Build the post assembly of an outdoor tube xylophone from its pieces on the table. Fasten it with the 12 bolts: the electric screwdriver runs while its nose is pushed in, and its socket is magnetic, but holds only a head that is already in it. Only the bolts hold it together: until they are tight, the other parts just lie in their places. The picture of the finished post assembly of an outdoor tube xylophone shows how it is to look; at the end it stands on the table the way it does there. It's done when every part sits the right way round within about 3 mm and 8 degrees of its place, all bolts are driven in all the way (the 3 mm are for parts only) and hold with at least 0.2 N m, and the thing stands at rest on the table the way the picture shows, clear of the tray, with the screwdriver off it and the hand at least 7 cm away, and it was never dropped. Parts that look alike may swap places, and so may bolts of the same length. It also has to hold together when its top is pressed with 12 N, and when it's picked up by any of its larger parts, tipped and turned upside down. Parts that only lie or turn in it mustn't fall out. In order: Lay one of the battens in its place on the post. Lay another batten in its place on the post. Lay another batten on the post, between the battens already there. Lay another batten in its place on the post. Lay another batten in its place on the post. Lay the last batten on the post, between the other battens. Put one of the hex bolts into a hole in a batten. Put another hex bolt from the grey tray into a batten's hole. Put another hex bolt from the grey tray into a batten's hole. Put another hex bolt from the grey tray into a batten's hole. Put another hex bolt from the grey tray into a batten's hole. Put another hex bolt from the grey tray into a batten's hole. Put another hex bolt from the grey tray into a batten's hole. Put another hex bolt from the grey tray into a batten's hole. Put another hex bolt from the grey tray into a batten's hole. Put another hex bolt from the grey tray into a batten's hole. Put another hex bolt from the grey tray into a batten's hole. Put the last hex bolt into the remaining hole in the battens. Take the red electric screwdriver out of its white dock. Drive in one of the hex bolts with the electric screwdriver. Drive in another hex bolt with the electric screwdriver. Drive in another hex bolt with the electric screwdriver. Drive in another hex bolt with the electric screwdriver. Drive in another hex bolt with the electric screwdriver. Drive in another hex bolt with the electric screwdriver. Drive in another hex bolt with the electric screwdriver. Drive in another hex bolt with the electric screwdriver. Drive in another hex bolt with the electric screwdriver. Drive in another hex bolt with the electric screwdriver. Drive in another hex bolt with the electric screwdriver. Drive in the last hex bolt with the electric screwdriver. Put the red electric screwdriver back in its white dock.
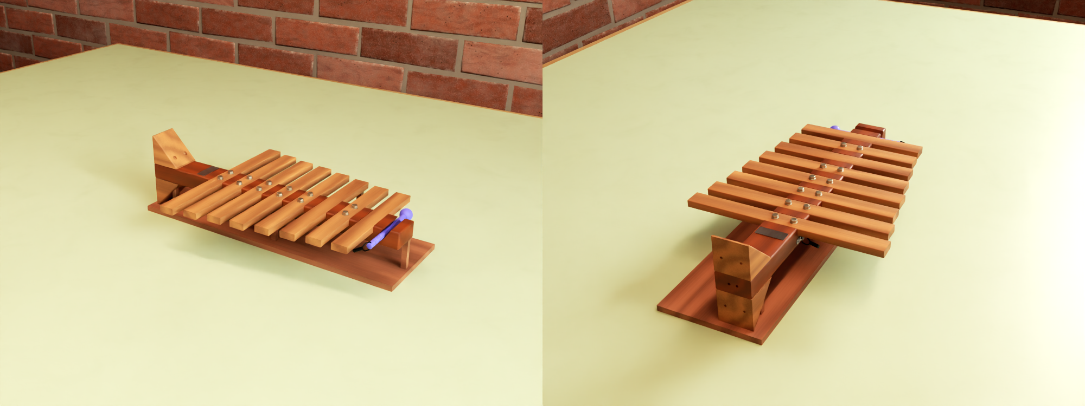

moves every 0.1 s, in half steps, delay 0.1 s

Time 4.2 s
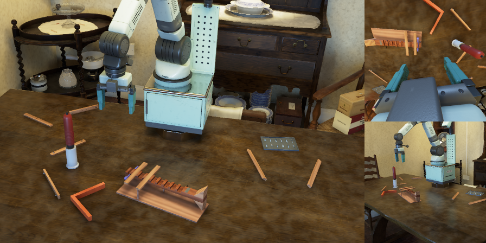C531 R457692582500600500402500520094e486589644

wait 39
R497500499500498500500
R485500499500494500500
R470500498500488500500
R446504496500478500500
R426514494500470500500
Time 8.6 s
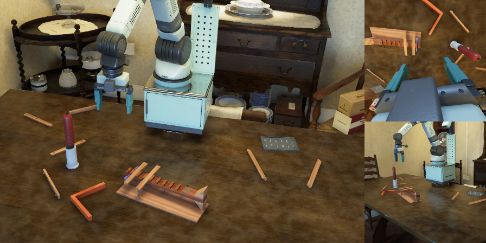C531 R454691581500600499401500516094e485589644

R413524494500468500500
R409534495500468500500
R409544495500470500500
R413550494500472500500
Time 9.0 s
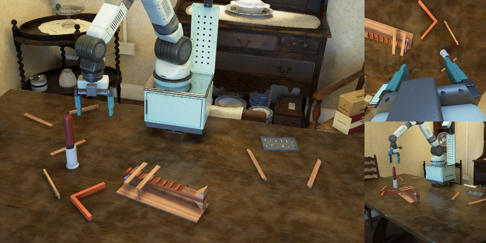C531 R437696580500600500400500493094e475594638

R415558492501474502500
R418562490499476503500
R423566493498476501500
R424570495498476501500
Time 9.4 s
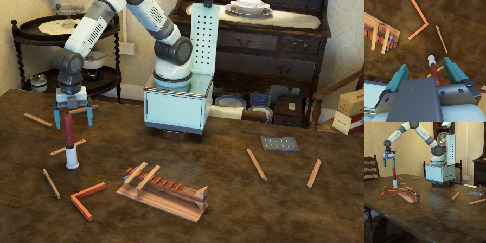C531 R419708578500600500404500474094e461604632

R430574495500476500500
R436578493500478500500
R442582492499478503500
R447584495499480503500
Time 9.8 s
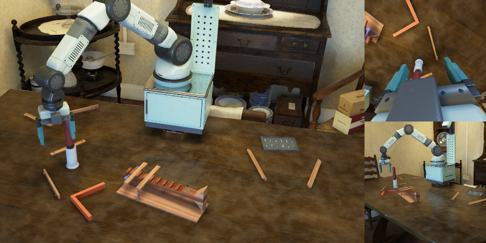C531 R404723577501600500410501457094e448618627

R459580497500486500500
R468574498500490500500
R478558499
R487538498
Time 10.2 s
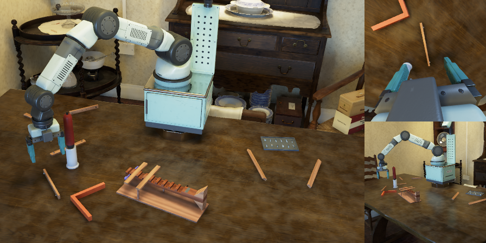C531 R395740576500600500415500447094e439633624

R494518500
hold
hold
hold
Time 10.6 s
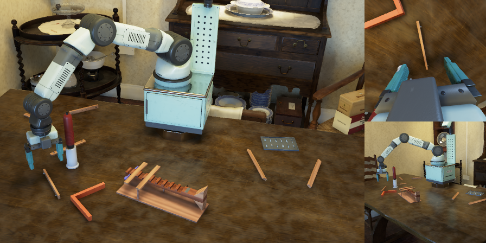C531 R393745576500600500416500447094e437637623

hold
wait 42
R501508497500500500460
R505520496500500500460
R510538492500500500460
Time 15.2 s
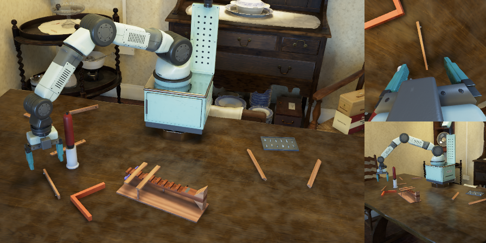C531 R393746576500600500415500447094e437637623

R513556489500500500460
R512566487500502500460
R509564489500502500460
R506550494500500500472
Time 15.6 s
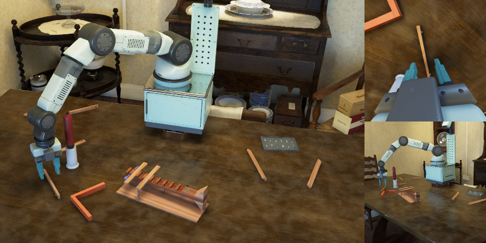C531 R396758574500600500415500447040e437644620

R503536497
R500522500
R500514500
hold
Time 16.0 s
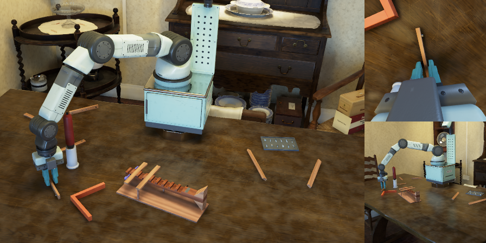C531 R396765573500600500415500447019e436650618

hold
R500500500
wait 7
R500500500500500500481
hold
hold
hold
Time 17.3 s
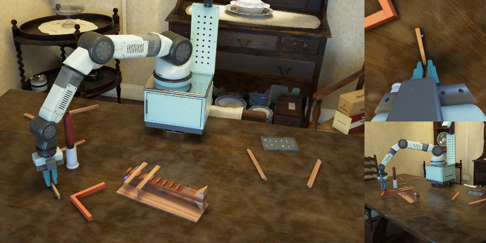C531 R396765573500600500415500447007e436651618

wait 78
R500496500
R498488501
R500476500
R505462496500502500500
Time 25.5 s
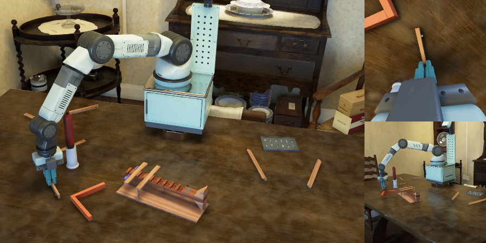C531 R396764573500600500415500447007e436650618

R516456490501504497500
R533454478502508495500
R555456468506514492500
R577456465507518489500
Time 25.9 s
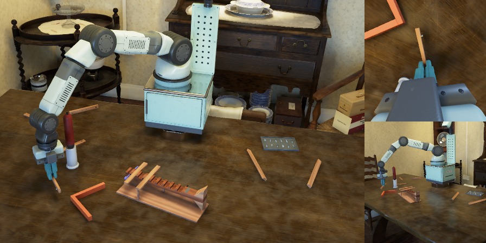C531 R400756571502600500414502450007e439644618

R588460478506522485500
R595460493507524483500
R595462511507526483500
R593466529506526481500
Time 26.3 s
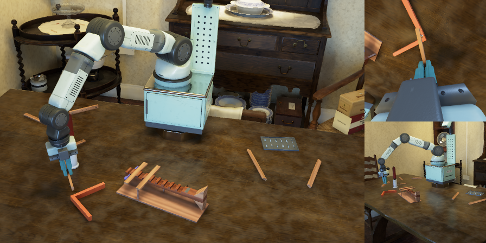C531 R417747566511599504407512464007e446636615

R585472549504526482500
R579476564504524482500
R574482574504524482500
R567486583504524480500
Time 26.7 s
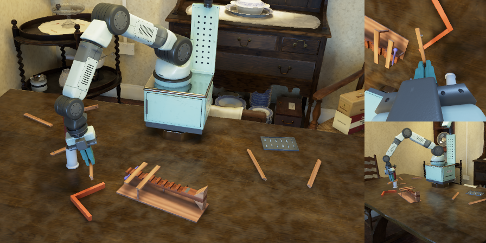C531 R436741575524597504405525482007e450624620

R556492588502524480500
R550500595500526481500
R541508594500526483500
R533516596500526481500
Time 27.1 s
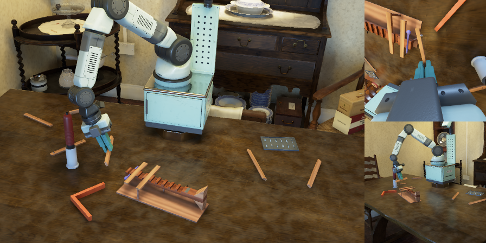C531 R448739594538593499407538500007e447615632

R523522590497526480500
R512534585497530478500
R498548573497532478500
R482562551494532477500
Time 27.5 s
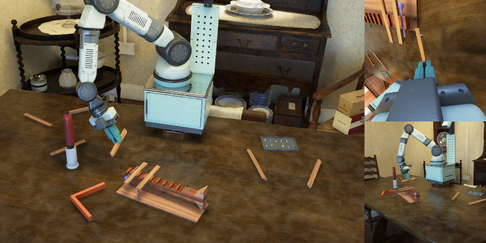C531 R453744613549586489415550517007e436617646

R472566524493528481500
R472562510495522487500
R479548501497514492500
R487538498
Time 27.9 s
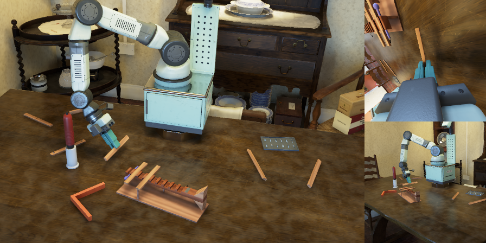C531 R449757620557578475428562531007e421633658

R495528498
R497518499
R499508498500502500500
hold
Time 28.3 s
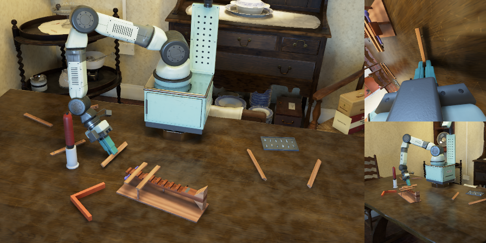C531 R447763619558577473430564533007e418640659

R500500500
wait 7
R500502500
R498506501
R498506501
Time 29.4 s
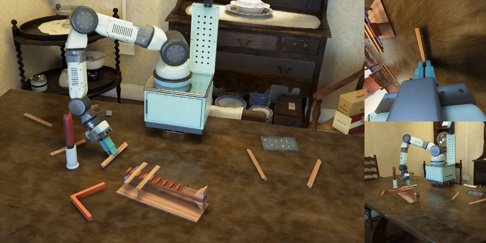C531 R447764619558577473431564533007e418641659

R500506500
R500504500
R498504501
hold
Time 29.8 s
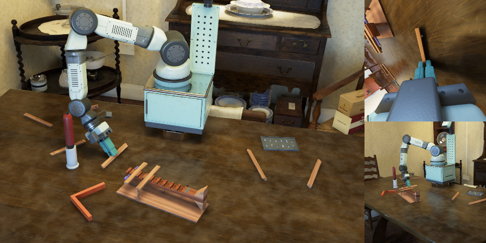C531 R447765619558577473431564533007e417642659

hold
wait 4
R500500500498500501515
R500500500498500501509
hold
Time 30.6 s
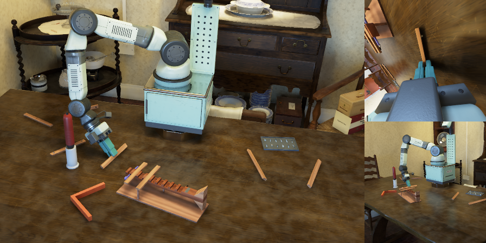C531 R447765619558577472430564533007e417642659

hold
hold
R498502501
R498498501500498500507
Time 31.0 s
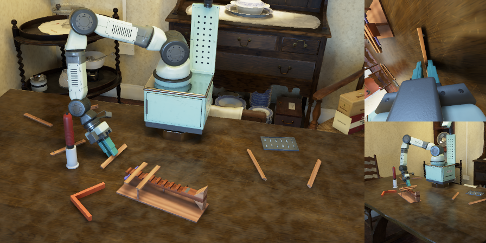C531 R447765619558577472431564533016e417642660

R496494501503500503500
R494488502505500507515
R497488503508500518500
R503490501514500529509
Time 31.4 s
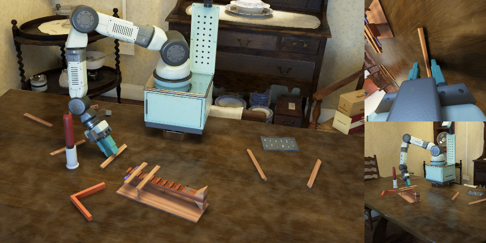C531 R446763620555579474428561534031e418640659

R506492498518500540500
R507494495524500551504
R508494497527500552500
R507492495524498551500
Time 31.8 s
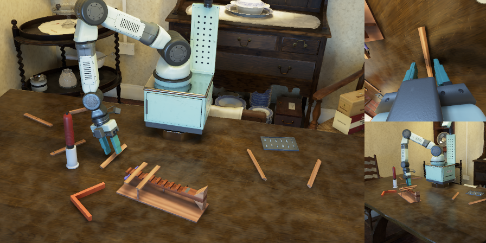C531 R447762619527595487414530541044e428628647

R503492497519500542500
R501492497515500531500
R501494497508500518500
R502498499
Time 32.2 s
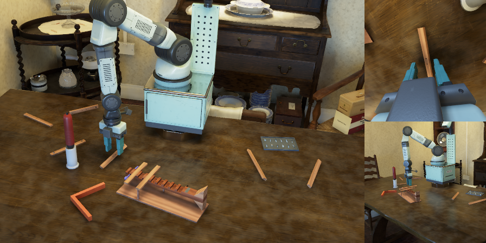C531 R448760619501600499410501543044e446620627

hold
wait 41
R500502500500500500463
R498504501
R498508501
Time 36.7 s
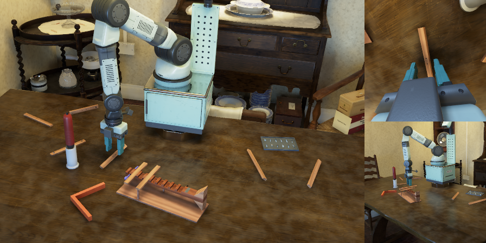C531 R448760619499600500410500543044e449620625

R499510503
R501512502
R499510503
R498508501
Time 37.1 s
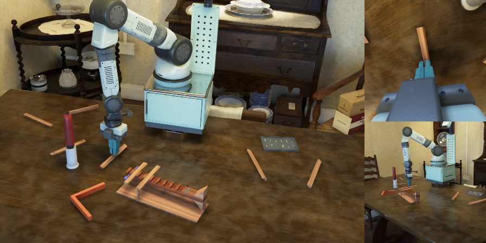C531 R447762619499600500410500543005e447622625

R500504500
hold
hold
hold
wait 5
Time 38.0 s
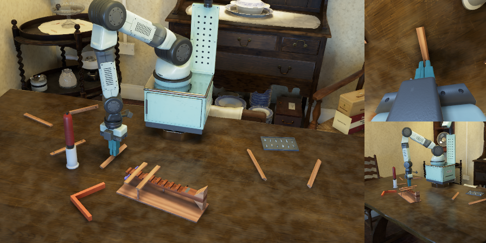C531 R447763619499600500410500543005e446623625

hold
R500502500
R499504503
R499504503
R496504501
R494504502
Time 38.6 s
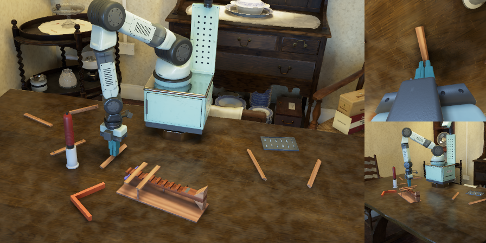C531 R447764620499600500410500543005e445624625

R494504502
R496502501
R496502501
R496502501
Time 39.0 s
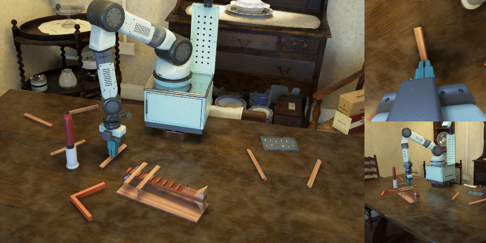C531 R446764620499600500410500543005e445624625

R496502501
hold
R498500501
R498498501500500500507
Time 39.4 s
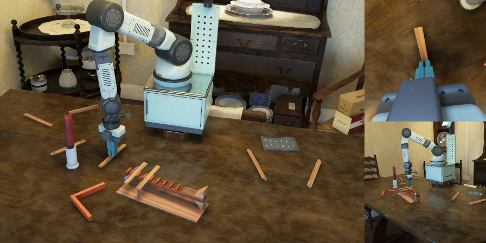C531 R446765620499600500410500543005e444624625

R498494501
R500490500500500500527
R500490500
R500492500
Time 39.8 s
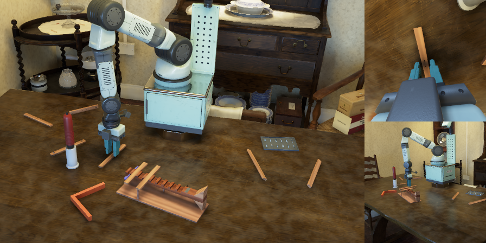C531 R445763620499600499410500543032e445623626

hold
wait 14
R500502500500500500490
R502506499
R502512499
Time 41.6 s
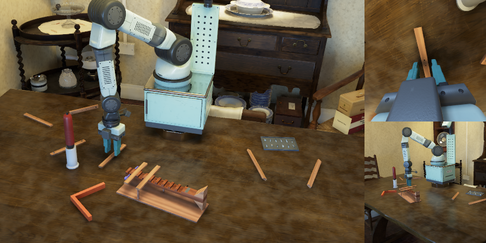C531 R445763620499600500410500543034e445622626

R500514500
R499514498
R499510498
hold
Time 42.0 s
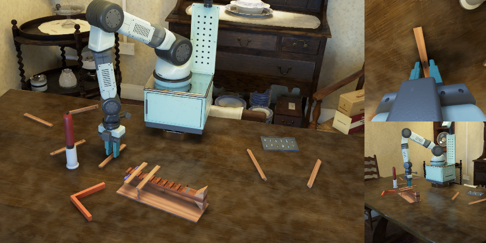C531 R445765620499600500410500543024e444625625

R500502500
hold
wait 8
R500500500500500500476
hold
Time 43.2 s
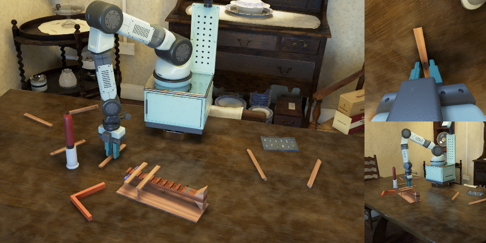C531 R445766620499600500410500543024e443626625

hold
hold
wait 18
R500498500
R500490500
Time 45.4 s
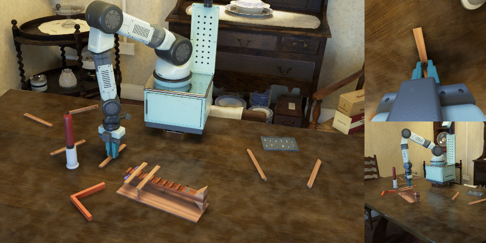C531 R445766620499600500410500543016e443626625

R503478497
R509460490
R521446480
R535440467501500497500
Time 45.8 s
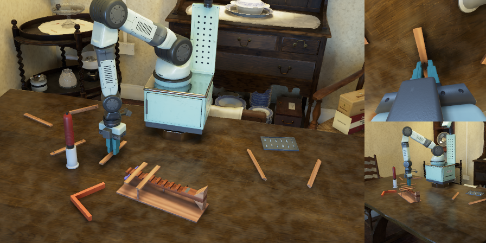C531 R447760619499600499410500543016e447621625

R549438453
R559440444499500498500
R563448438
R567460432499500496500e610474475
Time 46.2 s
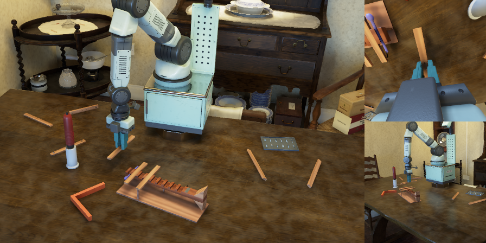C531 R458747609501600499410501543016e467610621

R571468429
R574470428
R570474433499500498500
R573478430
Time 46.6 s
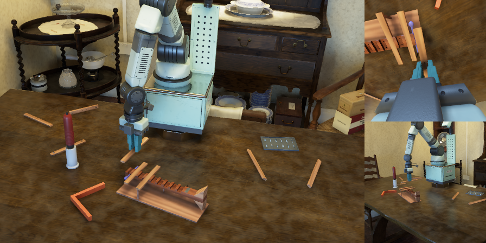C531 R473740594502600499410503543016e489606616

R571484431499500496500
R572488428
R569492430497500497500
R571500429
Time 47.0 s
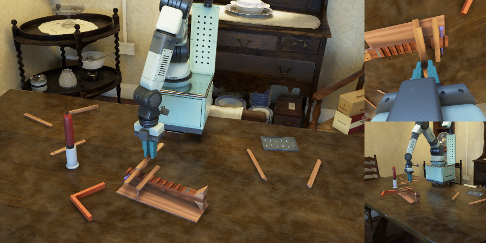C531 R488737579504600498410505543016e505606614

R567508432
R555516445499500498500
R539520461
R519518481
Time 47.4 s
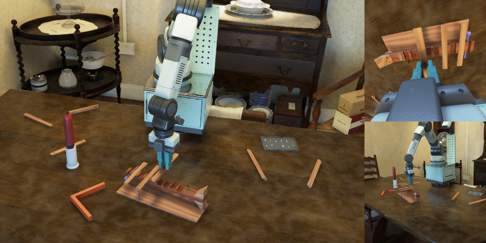C531 R500739566506600497410506543016e515612610

R507512491
hold
hold
hold
hold
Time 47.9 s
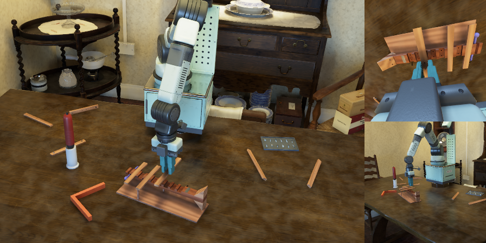C531 R502741565506600497410507543016e516615608

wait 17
R500502500
R500506500
R502510499
R501518497
R501524497
